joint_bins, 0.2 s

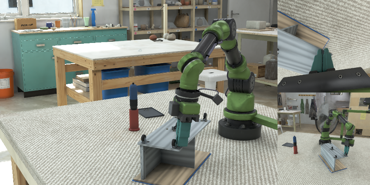R joints -29 40 5 70 -32 79 29, 467 263 141, 10 -4 -99, 27 96 -2, 6. Camera 1087 1149 540, -46 -85 -23, -88 48 -2

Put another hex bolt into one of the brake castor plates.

128 127 127 128 127 128 129 57
